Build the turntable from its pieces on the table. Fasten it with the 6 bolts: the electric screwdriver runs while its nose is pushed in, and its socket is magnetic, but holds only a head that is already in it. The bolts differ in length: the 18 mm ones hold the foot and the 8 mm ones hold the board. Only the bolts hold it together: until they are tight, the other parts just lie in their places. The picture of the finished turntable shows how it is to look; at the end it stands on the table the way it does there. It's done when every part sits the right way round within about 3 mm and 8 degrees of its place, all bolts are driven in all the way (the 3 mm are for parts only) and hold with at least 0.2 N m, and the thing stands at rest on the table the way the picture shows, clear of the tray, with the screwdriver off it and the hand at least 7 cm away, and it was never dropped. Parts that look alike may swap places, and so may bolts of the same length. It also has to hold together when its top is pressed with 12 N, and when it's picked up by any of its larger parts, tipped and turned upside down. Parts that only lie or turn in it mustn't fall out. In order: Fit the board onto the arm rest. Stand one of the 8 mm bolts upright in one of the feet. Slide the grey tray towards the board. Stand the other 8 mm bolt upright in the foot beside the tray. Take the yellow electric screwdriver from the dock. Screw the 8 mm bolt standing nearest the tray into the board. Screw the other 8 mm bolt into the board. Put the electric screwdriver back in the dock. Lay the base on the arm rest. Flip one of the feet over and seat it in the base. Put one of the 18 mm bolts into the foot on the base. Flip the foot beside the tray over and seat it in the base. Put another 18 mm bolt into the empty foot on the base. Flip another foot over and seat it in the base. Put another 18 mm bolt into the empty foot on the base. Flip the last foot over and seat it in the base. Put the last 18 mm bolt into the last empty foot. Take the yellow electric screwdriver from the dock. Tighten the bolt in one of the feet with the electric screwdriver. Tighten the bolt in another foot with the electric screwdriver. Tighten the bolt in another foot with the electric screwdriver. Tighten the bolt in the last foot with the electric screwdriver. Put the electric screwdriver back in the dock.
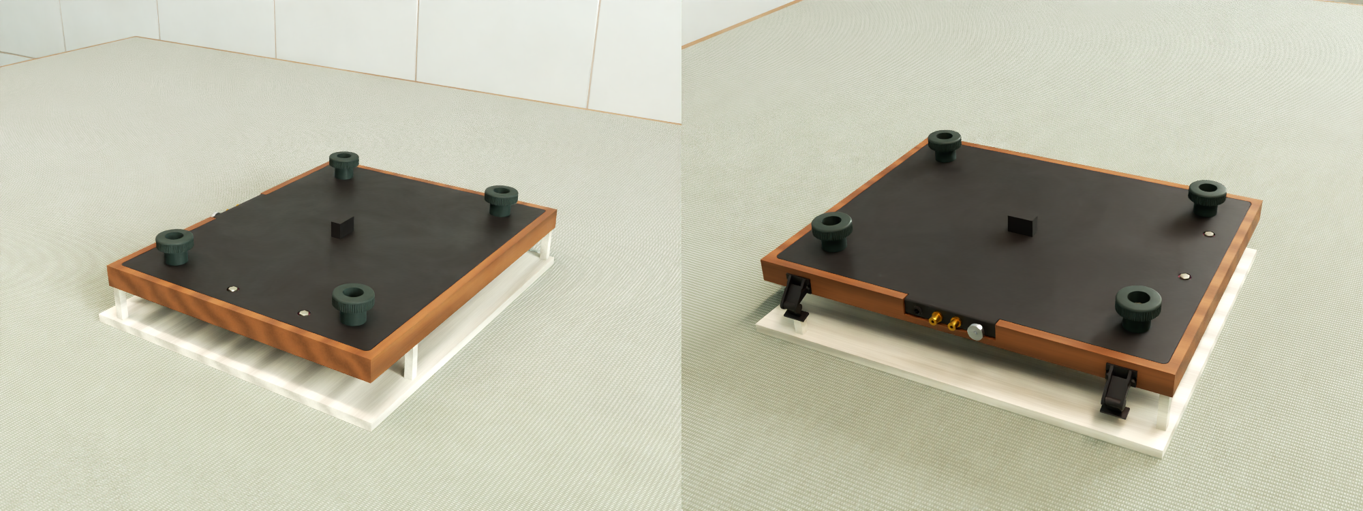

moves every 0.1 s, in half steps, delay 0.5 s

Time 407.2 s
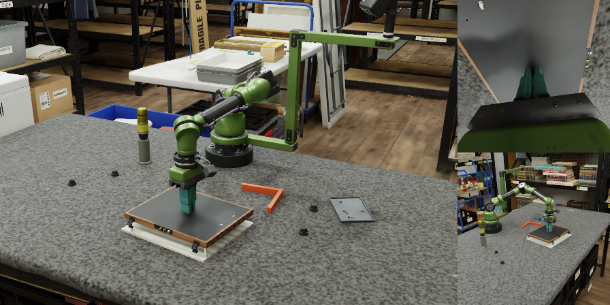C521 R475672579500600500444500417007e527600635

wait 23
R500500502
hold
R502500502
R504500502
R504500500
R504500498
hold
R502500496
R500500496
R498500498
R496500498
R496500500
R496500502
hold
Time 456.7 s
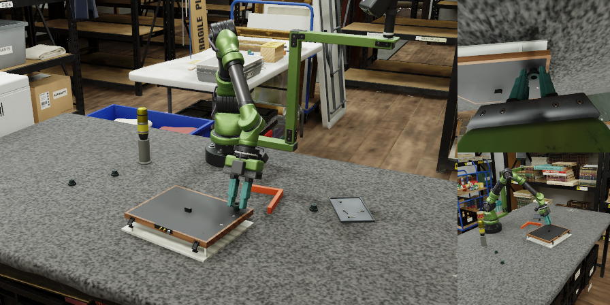C521 R507670581483592465590500456024e497567657

hold
hold
hold
hold
R500500500500500500514
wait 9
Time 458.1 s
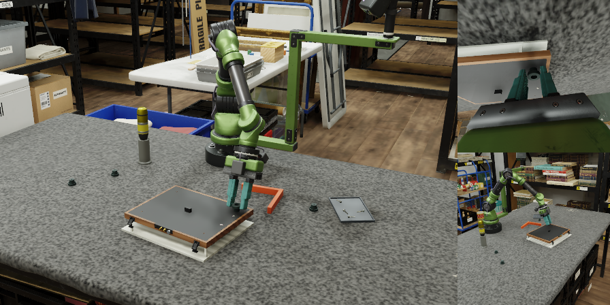C521 R507670581483592465590500456038e497567657

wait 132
R500498500
R502488500502500500500
R508474501504502498500
R522470504511508493500
R538474505521514490500
R550484508527518486500
R553492510527518482500
R551496510527518482500
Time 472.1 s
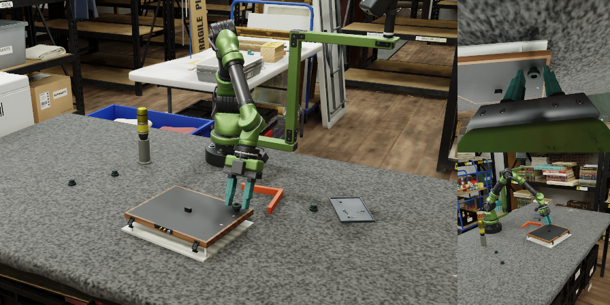C521 R508668581483593466590500456038e497567658

R552496508527520482500
R552498508526520480500
R552498508524520478500
R552498506524518478500
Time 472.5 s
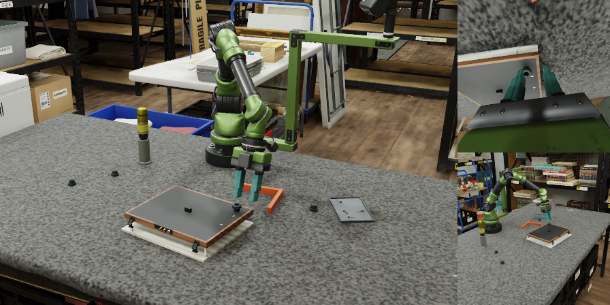C521 R516664582489598482584500446038e497569654

R552498506524518478500
R550498506522520478500
R546496507520518477500
R538496505516516479500
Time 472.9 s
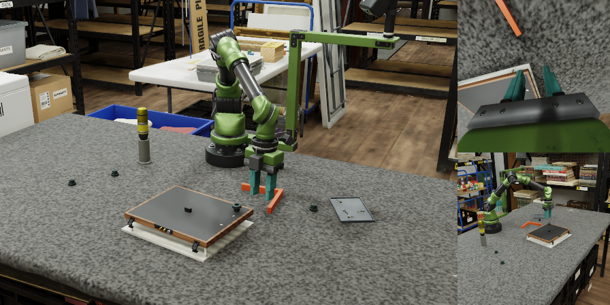C521 R527663584502600502576500435038e497575648

R530498504513512483500
R532500504513512483500
R540500505514514479500e485522487
R544500505514518477500
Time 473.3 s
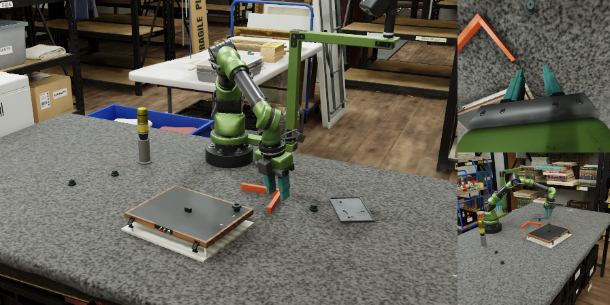C521 R538662585520596517565500424038e497581642

R548498506516520473500
R550498506516520471500
R548500506514518471488
R550504506514518471500
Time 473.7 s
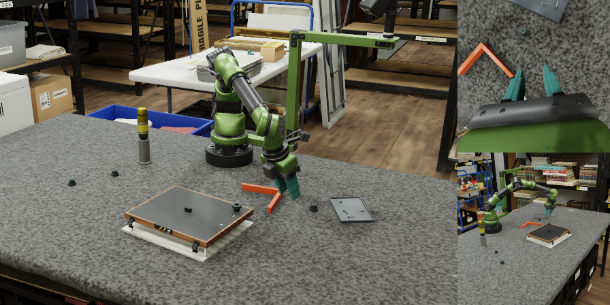C521 R545662587535590525558500418038e495586639

R548508506514520471500
R548512508512520469500
R548516508510520469500
R548520508508520469500
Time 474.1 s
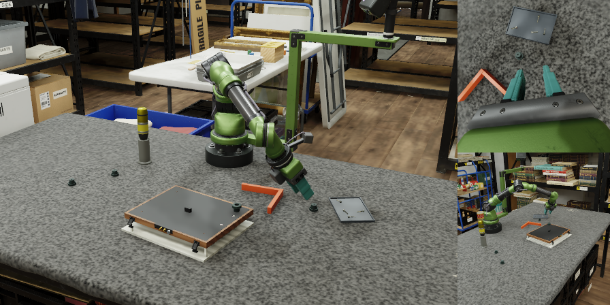C521 R554662588553580528547500412038e492589638

R546524507508518471500
R540530507506514476500
R534534507503510482500
R522530504e491540489
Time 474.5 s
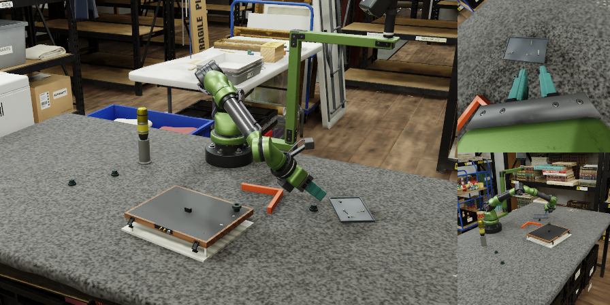C521 R566664589575561525532500405026e486596634

R512522501500502498500
R506514498500502500500
R504510500
R502508500
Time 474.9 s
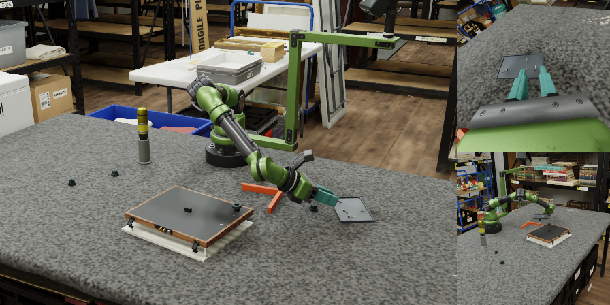C521 R576670591588544518521500402026e482606631

R500504500
hold
hold
hold
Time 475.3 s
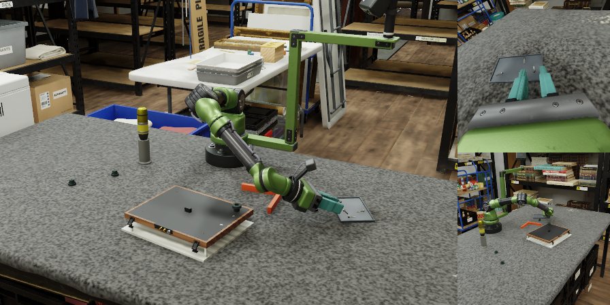C521 R578674591589541517519500402026e482610630

hold
hold
hold
hold
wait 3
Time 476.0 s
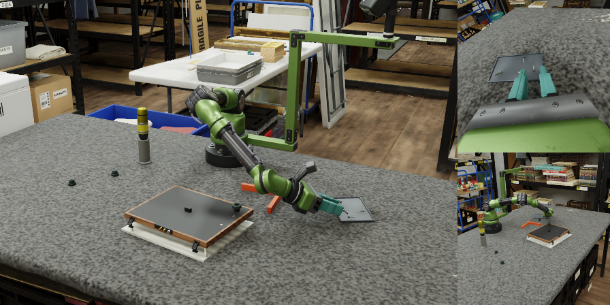C521 R578675591589541517519500402026e482610630

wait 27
R506502502500500500486
R520506506
R533512509
R537514509500502500500
R531516508
R522516506
R512514503
R504510500
R502506500
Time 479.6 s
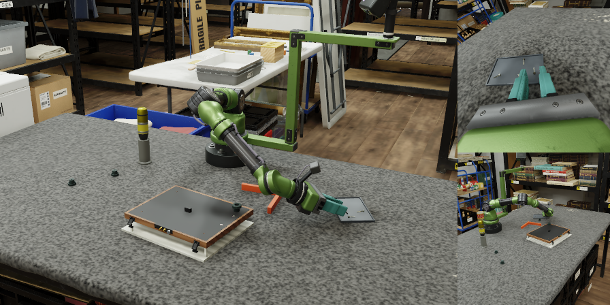C521 R583677592589542517519500402012e485612629

R502504500
hold
hold
R500500500500500500488
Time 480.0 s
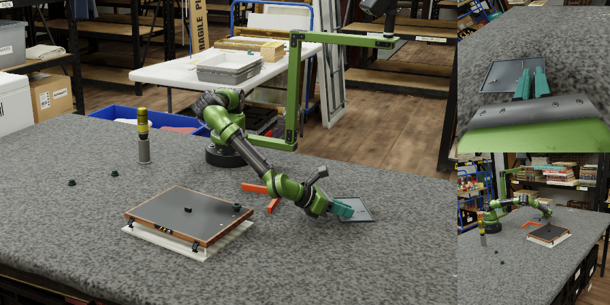C521 R587680593590542516518500402012e487614628

hold
hold
hold
hold
hold
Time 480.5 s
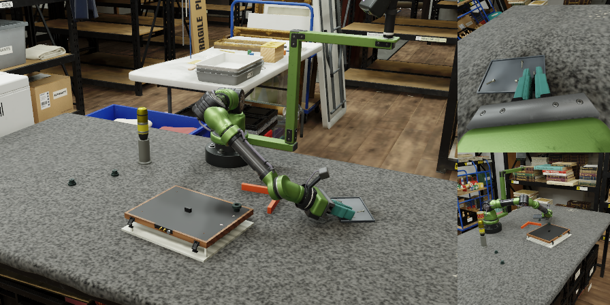C521 R588680593590542516518499402012e487615628

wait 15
R498492500
R496478500
R488460497500496506500
R474448494497490514500
R463442491494486522500
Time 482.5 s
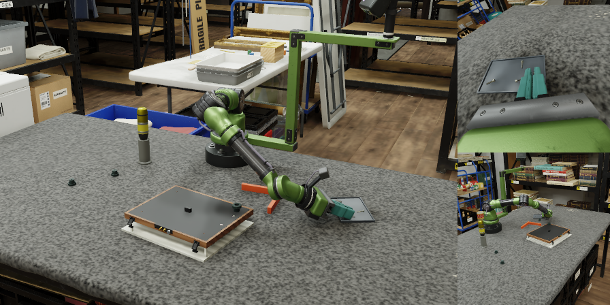C521 R588680593590541516518500402006e487615628

R453446490492482527500
R447454490492480529500
R445462490492480529500
R443472490490480529500
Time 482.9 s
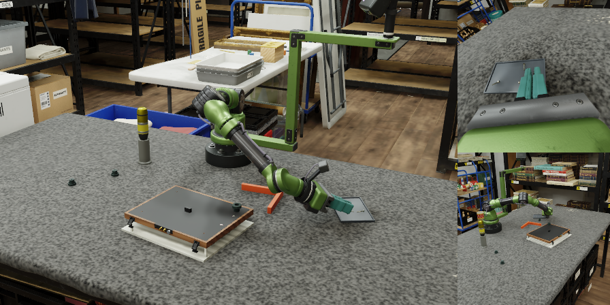C521 R585673593587546518521499402006e488607630

R442480492488478529500
R441484489488478529500
R441486487486480529500
R443490490484480527500
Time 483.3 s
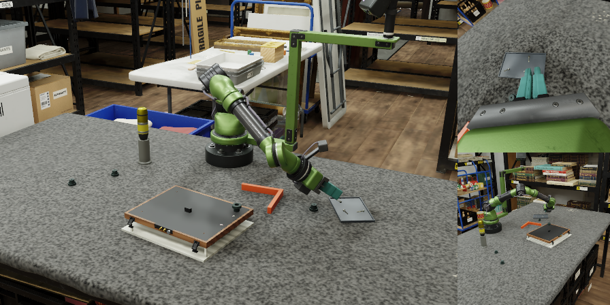C521 R575663591575562525532499405006e491596634

R444496492484480527500
R448498494486482523500
R458500497489486519500
R466500497489488515500
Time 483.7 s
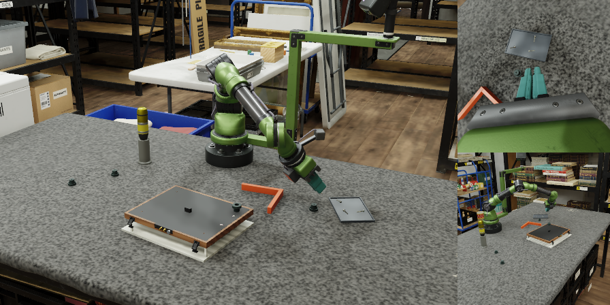C521 R561658588553580528548499412006e497588638

R466500497489488515500
R458498497485486517500
R450500496482482521500e494478520
R442500494480480523500
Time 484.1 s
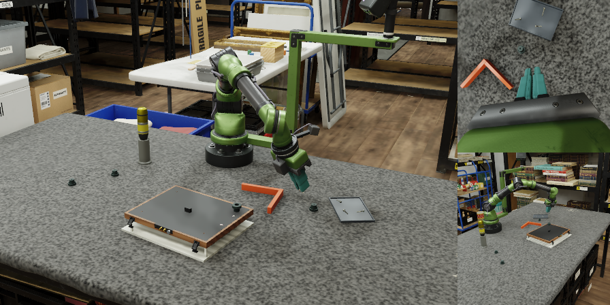C521 R550658587535590525559500419006e499584640

R438500493478480522500
R438500493476480522500
R440498493476480522500
R440496493476480520500
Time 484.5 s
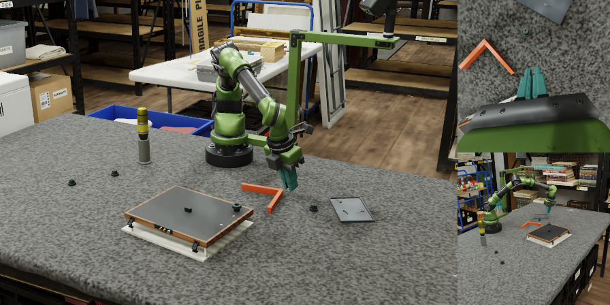C521 R541657586520596518567499426006e498579644

R438494495475480518500
R436494495475480518500
R438496493475480516500
R444502494477482514500
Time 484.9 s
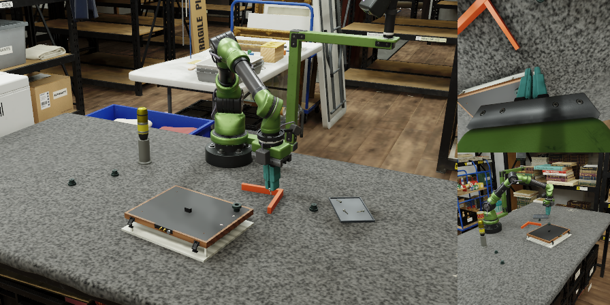C521 R528657585502600503578500437006e498573650

R458510497479486510500
R474518500487492507500
R488522501
R498520500
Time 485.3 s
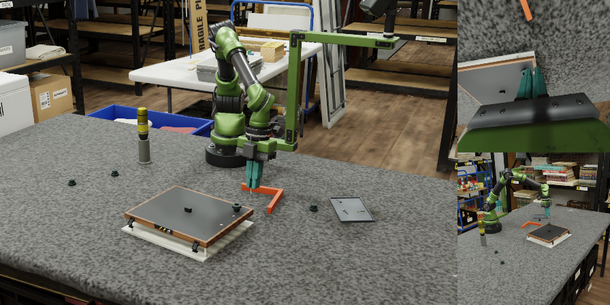C521 R515656583490598483587500450006e496566659

R502514500498500500500
R502508502
R502504500500500500500
R500502500
